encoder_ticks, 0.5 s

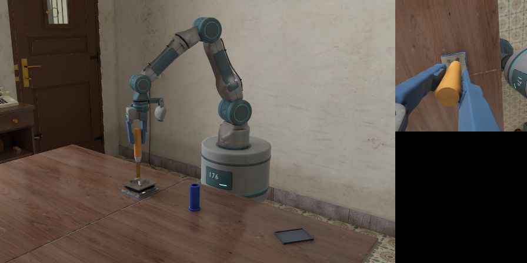R joints 28 18 114 0 49 -86, 445 -221 974, 0 0 -100, -85 52 0, 32. Torso joints 141. Base. Camera 1752 979 1505, -79 -55 -27, -57 82 1
2365,2250,3342,2047,2601,1068,32,141,0,0,2048

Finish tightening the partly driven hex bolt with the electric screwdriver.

2343,2276,3254,2040,2663,1095,0,142,0,0,2048
